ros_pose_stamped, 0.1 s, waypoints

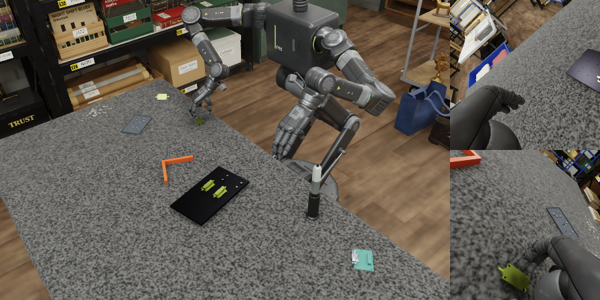R 410 -203 47, 0 -1 -100, 95 -30 0, 45, tips 15 17 124, 24 77 126, 6 77 125, -10 40 66, -21 39 60. L 509 479 314, -1 0 -100, -100 0 1, 96, tips 15 12 123, 21 -106 124, 4 -106 125, -13 -107 122, -28 -104 102. Base. Camera 1289 1270 1155, -44 -65 -61, -80 59 -5
right_pose: {position: {x: 0.4102, y: -0.2027, z: 0.0472}, orientation: {x: 0.807, y: 0.591, z: -0.002, w: 0.002}}
right_gripper: {position: 0.0450}
right_thumb: {thumb_x: 0.0151, thumb_y: 0.0169, thumb_z: 0.1243}
right_index: {index_x: 0.0237, index_y: 0.0767, index_z: 0.1256}
right_middle: {middle_x: 0.0063, middle_y: 0.0770, middle_z: 0.1254}
right_ring: {ring_x: -0.0098, ring_y: 0.0405, ring_z: 0.0660}
right_little: {little_x: -0.0210, little_y: 0.0394, little_z: 0.0596}
left_pose: {position: {x: 0.5092, y: 0.4794, z: 0.3137}, orientation: {x: 0.706, y: -0.708, z: -0.002, w: 0.004}}
left_gripper: {position: 0.0960}
left_thumb: {thumb_x: 0.0150, thumb_y: 0.0120, thumb_z: 0.1231}
left_index: {index_x: 0.0211, index_y: -0.1057, index_z: 0.1242}
left_middle: {middle_x: 0.0040, middle_y: -0.1062, middle_z: 0.1253}
left_ring: {ring_x: -0.0125, ring_y: -0.1069, ring_z: 0.1215}
left_little: {little_x: -0.0282, little_y: -0.1044, little_z: 0.1022}
base: {forward: 0.0000, left: 0.0000, turn_left: 0.000}

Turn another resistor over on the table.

right_pose: {position: {x: 0.4092, y: -0.2020, z: 0.0324}, orientation: {x: 0.806, y: 0.591, z: 0.000, w: 0.002}}
right_gripper: {position: 0.0447}
right_thumb: {thumb_x: 0.0153, thumb_y: 0.0175, thumb_z: 0.1243}
right_index: {index_x: 0.0236, index_y: 0.0759, index_z: 0.1256}
right_middle: {middle_x: 0.0065, middle_y: 0.0756, middle_z: 0.1253}
right_ring: {ring_x: -0.0098, ring_y: 0.0407, ring_z: 0.0655}
right_little: {little_x: -0.0206, little_y: 0.0393, little_z: 0.0590}
left_pose: {position: {x: 0.5085, y: 0.4792, z: 0.3155}, orientation: {x: 0.707, y: -0.708, z: -0.003, w: 0.002}}
base: {forward: -0.0003, left: -0.0003, turn_left: 0.000}
